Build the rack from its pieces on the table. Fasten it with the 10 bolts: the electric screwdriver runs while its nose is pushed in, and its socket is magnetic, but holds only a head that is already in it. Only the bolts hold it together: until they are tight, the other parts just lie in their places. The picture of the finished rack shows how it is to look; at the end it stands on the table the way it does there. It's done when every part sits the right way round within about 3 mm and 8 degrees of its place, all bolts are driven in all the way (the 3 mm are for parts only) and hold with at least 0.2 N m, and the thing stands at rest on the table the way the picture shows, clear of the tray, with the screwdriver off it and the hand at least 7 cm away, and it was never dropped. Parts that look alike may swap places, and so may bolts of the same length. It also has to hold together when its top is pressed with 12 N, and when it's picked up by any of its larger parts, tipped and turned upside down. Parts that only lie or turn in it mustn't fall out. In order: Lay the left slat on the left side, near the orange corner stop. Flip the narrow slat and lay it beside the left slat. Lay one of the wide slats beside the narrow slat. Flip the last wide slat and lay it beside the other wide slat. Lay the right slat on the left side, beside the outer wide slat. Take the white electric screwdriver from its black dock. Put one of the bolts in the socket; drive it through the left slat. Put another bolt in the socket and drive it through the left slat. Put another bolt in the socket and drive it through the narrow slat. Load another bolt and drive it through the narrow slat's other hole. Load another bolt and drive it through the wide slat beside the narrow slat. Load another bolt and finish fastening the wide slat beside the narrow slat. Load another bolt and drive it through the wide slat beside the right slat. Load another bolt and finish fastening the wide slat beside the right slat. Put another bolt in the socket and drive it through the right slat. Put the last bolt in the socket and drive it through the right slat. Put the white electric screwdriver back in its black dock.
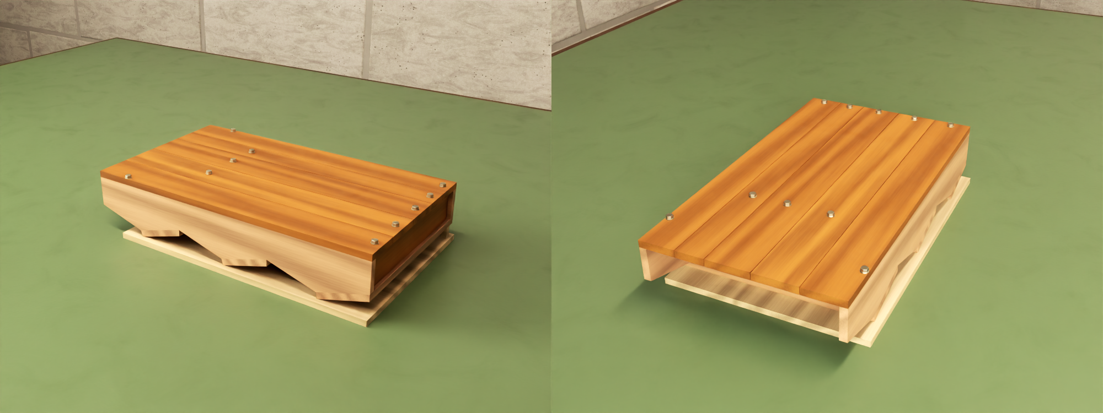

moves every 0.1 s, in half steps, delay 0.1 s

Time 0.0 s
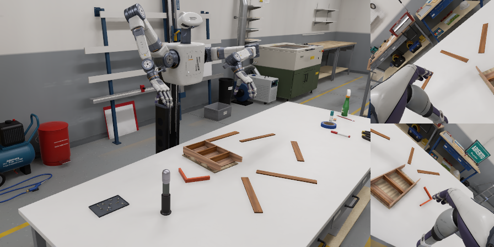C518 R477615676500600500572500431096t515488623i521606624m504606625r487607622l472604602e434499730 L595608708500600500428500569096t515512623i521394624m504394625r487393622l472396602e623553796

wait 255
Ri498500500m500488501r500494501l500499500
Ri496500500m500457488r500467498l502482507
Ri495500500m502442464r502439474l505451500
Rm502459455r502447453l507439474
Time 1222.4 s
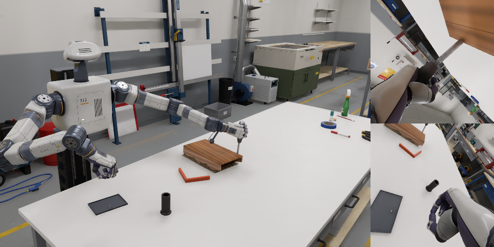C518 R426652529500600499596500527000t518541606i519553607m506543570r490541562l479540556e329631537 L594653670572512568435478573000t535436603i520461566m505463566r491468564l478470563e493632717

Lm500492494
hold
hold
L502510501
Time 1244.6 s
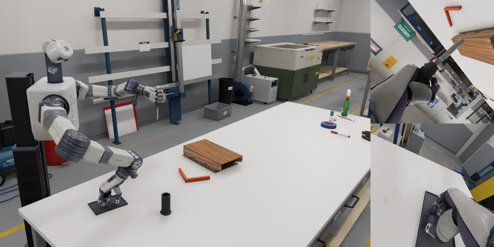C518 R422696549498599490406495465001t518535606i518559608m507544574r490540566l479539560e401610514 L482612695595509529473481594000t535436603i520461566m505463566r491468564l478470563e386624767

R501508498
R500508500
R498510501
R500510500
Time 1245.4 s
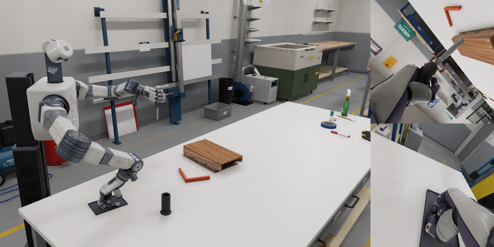C518 R423699549498599490406495467000t518536606i518559608m507544574r490540566l479539560e402611514 L482612695595509529473481594000t535436603i520461566m505463566r491468564l478470563e386624767

hold
R500500500
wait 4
Rt500501500i500498500
Ri500498499
R500502500t500504498i500496498m500500498r500500498l500501498
R500504500t500506497i501494497m500500497r500500497l501500497
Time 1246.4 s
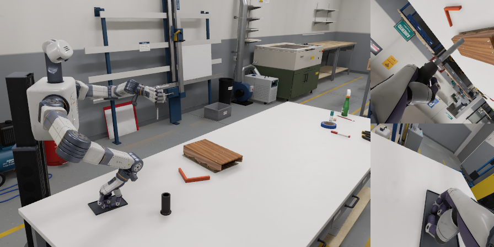C518 R423698549498599490406495467000t518536606i518557607m507544574r490540566l479539560e402611514 L482612695595509529473481594000t535436603i520461566m505463566r491468564l478470563e386624767

R500506500m500500497r500500497l501501497
Rm500500497r500500497l501501497
R498504501t501503499m500500497r500500497
Ri501497499m500500497r500500497l500500498
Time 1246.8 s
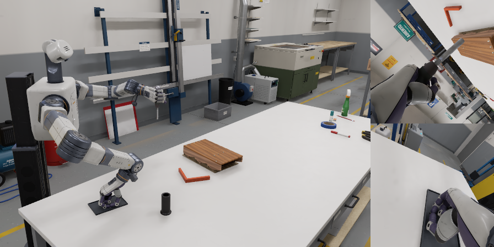C518 R423699549498599490406495467000t518540604i519554606m507544571r490540563l479540556e402611514 L482612695595509529473481594000t535436603i520461566m505463566r491468564l478470563e387624767

Rm500500497r500500497l500500498
R499504498m500500497l500500498
Rm500500497r500501497l500501498
Rm500500497l500501498 Lr498490492
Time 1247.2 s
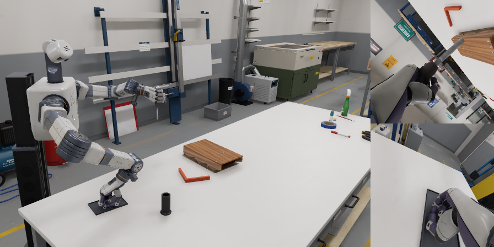C518 R423699549498599490406495467000t518540604i520554606m507544566r490540559l479540553e402611514 L482612695595509529473481594000t535436603i520461566m505463566r491468564l478470563e386624767

hold
Rm500501498r499501499l500501499
hold
Rr500501499
Rr500501499e479536494
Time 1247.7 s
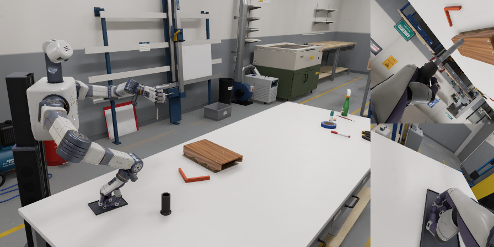C518 R423699549498599490406495467000t518540604i520554606m507545563r490542556l478542551e402611514 L482612695595509529473481594000t535436603i520461566m505463566r491468564l478470563e386624767

hold
Ri500496499
hold
hold
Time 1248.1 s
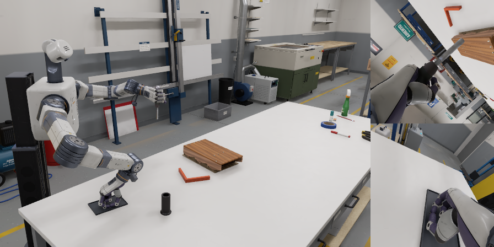C518 R423699549498599490406495467000t518540604i520553606m507545563r490543556l478542551e399615513 L482612695595509529473481594000t535436603i520461566m505463566r491468564l478470563e386624767

hold
Lr499490491
hold
Rt500503500i500498499 L501498498
Rt500502500 L501496496
R500500500i500499500 L501494489
R499492498t500501500 L503492482499502502500
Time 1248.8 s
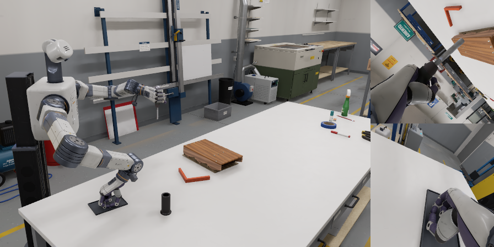C518 R423699549498599490406495467000t518540604i519553606m507545563r490543556l478542551e399615513 L482612695595509529473481594000t535436603i520461566m505463566r491469564l478470563e387624767

R500482500t500500501i500499500m500500501r500500501l500499501 L503490476497504503500
R501468502502500499500t500501500m500500502 L504488472495504504500
R502458506504502501500r500500502l501499502 L506488469494504502500
R506452507509504504500i500498499m500499502 L508486469
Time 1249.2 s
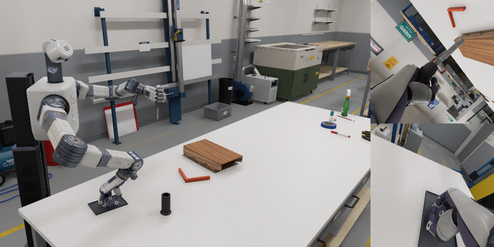C518 R423696549498600490406495467000t518540605i519554607m507545564r490542557l478541552e398614512 L483610691596511528475482595000t535436603i520461566m505463566r491469564l478470563e390624765

R509452510518506505500 L508486469497504503500
R514454513527510507500 L506488469497504503500
R517458516531514508500 L506490469495504504500
R518464520534514509500 L505488467
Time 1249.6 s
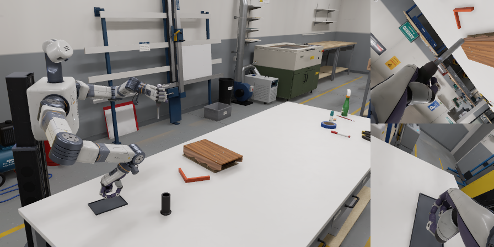C518 R424686551495600502405496470000t518540605i519553607m507544565r490542558l479541553e395611510 L485608685596512525477484596000t535436603i520461566m505463566r491469564l478470563e395624761

R518466520538514508500 L508486469495504504500r498490492
R518468520540514507500 L507486467
R518468520539516505500 L505488467495504504500
R516468520539516505500 L504488465496504501500
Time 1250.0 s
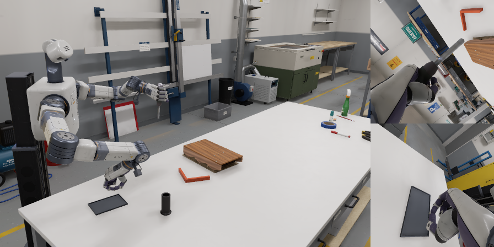C518 R428679556491596526402496479000t518540605i519553607m507544565r490542558l479541553e393610509 L486606678596514523479486597000t535436603i520461566m505463566r491469564l478470563e400623757

R514468521538516503500 L507490467496504501500
R514468521538514503500 L507490467497504503500
R514470521538514501500 L506492469495504504500
R516472518534512501500 L505492474r499490492
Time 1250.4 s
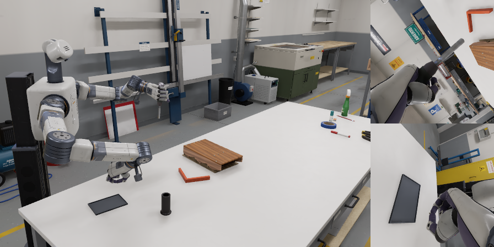C518 R431672562492584554401498489000t518540605i519553607m507544565r490542558l479541553e390609508 L488604671597516519482489598000t535436603i520461566m505463566r491469564l478470563e405623752

R513476517532512501500e489512497 L505494476497502503500
R511478516529510500500e487532498 L505492476497504503500
R509480516529510500500e481546499 L503494476
R509480516529510500500e482550501 L503494476496504501500
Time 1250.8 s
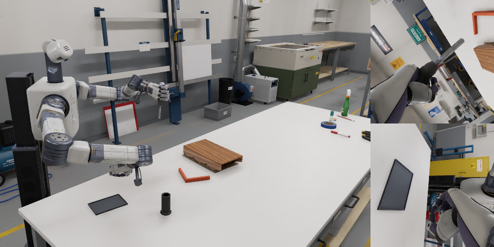C518 R434667565496572569400498496000t518540605i519553607m507544565r490542558l479541553e389612507 L489603666597517517484491598000t535436603i520461566m505463566r491468564l478470563e408623749

R514476525529512500500e486542502 L505492474
R519474536530516497500e491536505 L506494471497504503500
R530472552528516496500 L506490469497504503500
R535476565524518497500 L506492471495504504500
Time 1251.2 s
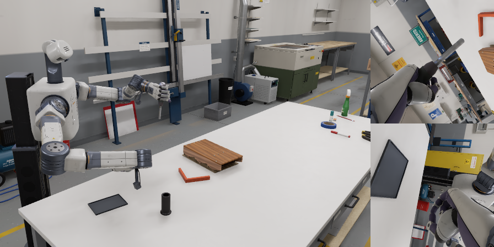C518 R437662571503557582400499504000t518540605i519553607m507544565r490542558l479541553e386620508 L490602661597518515486492599000t535436603i520461566m505463566r491468564l478470563e411623745

R542476581520518496500 L503498476
R548470592516520497500 L505498482
R549468598513520496500e534552530 L503502489
R550470600512520497500e533572542 L501506496
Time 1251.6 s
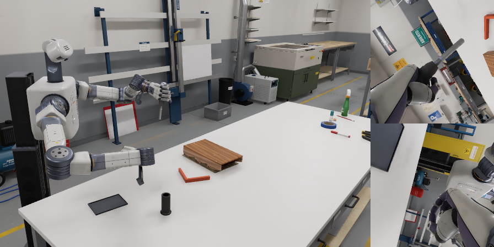C518 R445656586514545588401499516000t518540605i519553607m507544565r490542558l479541553e390626511 L491601656597520513488494599000t535436603i520461566m505463566r491468564l478470563e413622742

R549476598512518497500e534578553 L499508498
R551476598513520496500 L500506500
R549478598513520496500 L498508499
R546476601511520495500 L498510501
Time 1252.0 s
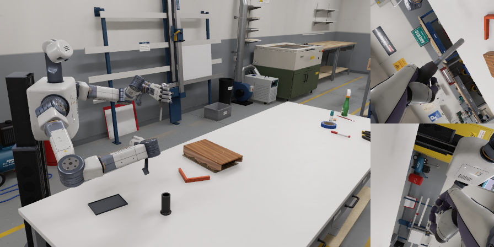C518 R455651605526538589404499528000t518540605i519553607m507544565r490542558l479541553e397639521 L491602655597520513488494599000t535436603i520461566m505463566r491468564l478470563e413623741

R546476601511520495500 L498508501
R547476599510520493500e541524548 L501508502
R545478591511518495500t500502500 L500508500
R539480582509514495500 L499508498
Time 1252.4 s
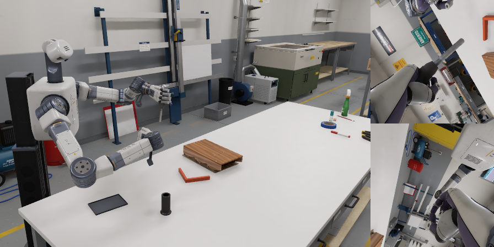C518 R465646625539530587409500541000t518540605i519553607m507544565r490542558l479541553e405646531 L491604656597520513488494599000t535436603i520461566m505463566r491468564l478470563e413624741

R530482575505510496500 L499508498
R520482569503508497500 L498506499
R512484557e527498530 L498508501
R507486546 L498506501r499490491
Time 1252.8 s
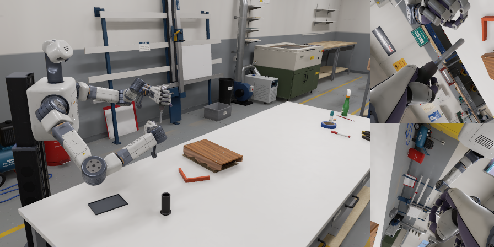C518 R472642640546525585412500547000t518541606i519554607m507544565r490542558l479541553e412648540 L491606655597520513488494599000t535436603i520461566m505463566r491468564l478470563e412626741

R505490530 L500506500
R504494520
R501498510
hold
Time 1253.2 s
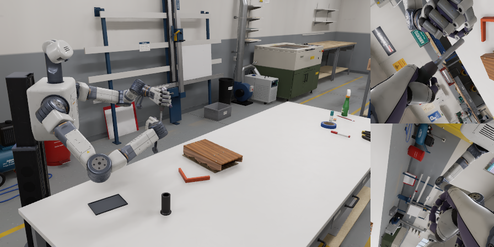C518 R473640647547525585412500548000t518541606i519554607m507544565r490542558l479541553e416648544 L491607655597520513488494599000t535436603i520461566m505463566r491469564l478470563e412626741

hold
Lr498490492
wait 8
Rt500502499
hold
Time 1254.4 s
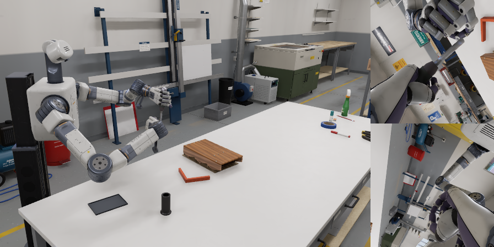C518 R473640648547525585412500548000t518541606i519554607m507544565r490542558l479541553e416648545 L491607655597520513488494599000t535436603i520461566m505463566r491468564l478470563e412626741

hold
hold
hold
hold
hold
hold
hold
hold
hold
Lr499490491
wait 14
Lr498490492
hold
L498502499
L495508497
L495512497
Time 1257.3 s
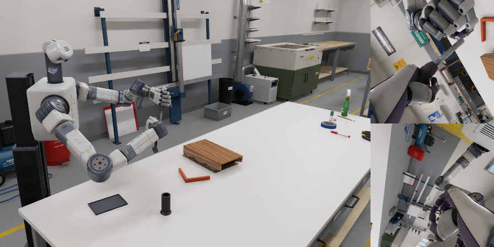C518 R473640648547525585412500548000t518541606i519554607m507544565r490542558l479541553e416648545 L491607655597520513488494599000t535436603i520461566m505463566r491468564l478470563e412626741

R500498500
L498504501
L498502499r499490492
hold
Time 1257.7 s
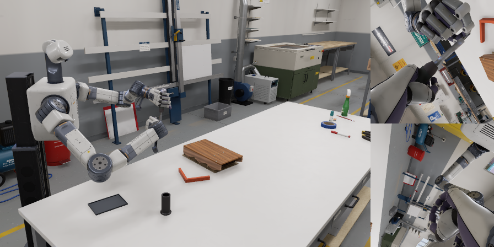C518 R473639648547525585412500548000t518541606i519554607m507544565r490542558l479541553e416648545 L491609655597520513488494599000t535436603i520461566m505463566r491468564l478470563e412628741

L497502497
L498502499499502502500
L498502499498504501500
L499502496500508500500
